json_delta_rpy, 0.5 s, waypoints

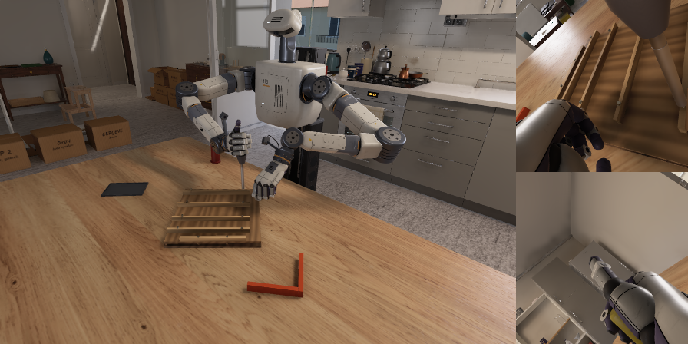R 460 234 243, -39 90 19, 90 34 26, 0, tips 66 94 80, 21 40 81, 5 39 79, -11 38 77, -29 45 75. L 480 299 43, 0 0 -100, -100 0 0, 3, tips 17 -34 106, 18 -60 108, 6 -43 75, -10 -40 66, -21 -39 59. Base. Camera 1118 904 564, -64 -64 -43, -71 70 1

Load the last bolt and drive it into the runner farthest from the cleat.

{"right": {"position": {"x": 0.3, "y": -1.8, "z": 1.2}, "rotation": {"roll": -0.1, "pitch": 0.0, "yaw": 0.0}, "thumb": {"thumb_x": -1.1, "thumb_y": 0.3, "thumb_z": 1.0}, "index": {"index_x": 0.1, "index_y": -0.9, "index_z": -3.9}, "middle": {"middle_x": 0.2, "middle_y": 0.4, "middle_z": -5.7}, "ring": {"ring_x": -0.7, "ring_y": 0.8, "ring_z": -5.3}, "little": {"little_x": -0.1, "little_y": 0.1, "little_z": -1.4}}, "left": {"position": {"x": 0.2, "y": 0.0, "z": -0.1}, "thumb": {"thumb_x": 0.0, "thumb_y": -0.3, "thumb_z": -0.5}, "index": {"index_x": 0.0, "index_y": 0.7, "index_z": -0.5}, "middle": {"middle_x": -0.1, "middle_y": -0.3, "middle_z": -0.3}, "little": {"little_x": -0.7, "little_y": -0.1, "little_z": -0.4}}, "base": {"forward": 0.0, "left": -0.2, "turn_left": 0.0}}
